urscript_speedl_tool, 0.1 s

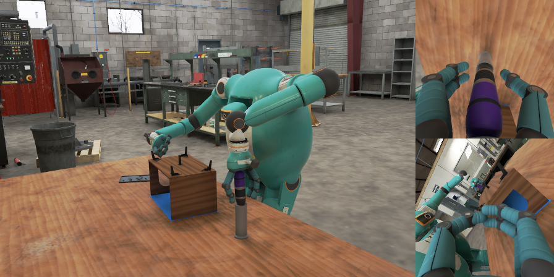R -203 380 1670, 37 0 -93, -57 79 -23, 0, tips 0 -4 128, 12 4 130, -12 4 130. L 95 419 1126, 4 100 -2, -85 2 -52, 56, tips 0 37 145, 12 -36 147, -12 -36 147. Base. Camera 1319, -1 20 98, 100 3 0

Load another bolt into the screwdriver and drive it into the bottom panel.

speedl(in_tool([0.000, 0.000, 0.000, 0.00, 0.00, 0.00]), a=5) # right
rq_move(255) # right
set_thumb([0.000, 0.000, 0.000]) # right
set_index([0.000, 0.000, 0.000]) # right
set_middle([0.000, 0.000, 0.000]) # right
speedl(in_tool([-0.020, 0.006, -0.008, -0.05, -0.10, 0.00]), a=5) # left
rq_move(143) # left
set_thumb([0.000, 0.000, 0.000]) # left
set_index([0.000, 0.000, 0.000]) # left
set_middle([0.000, 0.000, 0.000]) # left
set_base([0.000, 0.000, 0.00])
